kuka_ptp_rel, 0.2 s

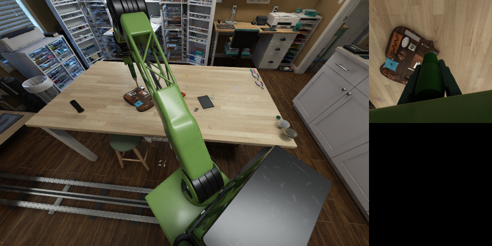R joints 10 48 72 0 59 -64, 1012 -162 173, 1 0 -100, 81 -58 1, 37. Torso joints 555. Base. Camera -2 145 710, 48 -41 -78, -65 -76 0

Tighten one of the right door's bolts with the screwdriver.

GRIP(28.7)
